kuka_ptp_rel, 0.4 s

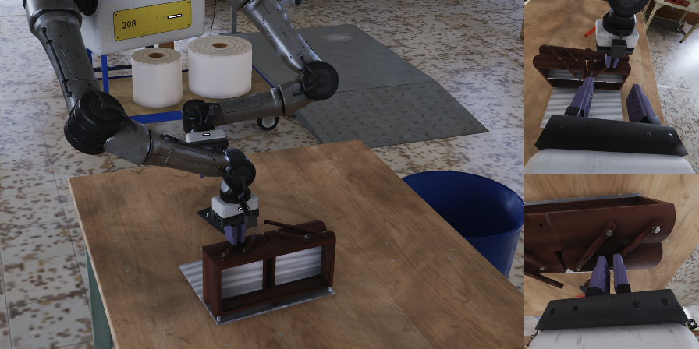R joints 61 13 -104 80 63 -67 -100, 459 -11 180, 0 0 -100, -6 -100 0, 10. L joints 40 27 -116 123 -43 -93 -81, 301 36 274, 90 -25 -36, -27 -96 -1, 54. Torso joints 583. Base. Camera 1778 -906 1174, -71 52 -46, 58 81 2

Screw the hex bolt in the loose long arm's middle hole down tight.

R: PTP_REL {A1 4.63, A2 -1.43, A3 -7.17, A4 0.22, A5 4.52, A6 4.91, A7 -47.92}
R: GRIP(0.0)
L: PTP_REL {A1 0.02, A2 0.00, A3 0.02, A4 0.08, A5 0.03, A6 -0.04, A7 -0.05}
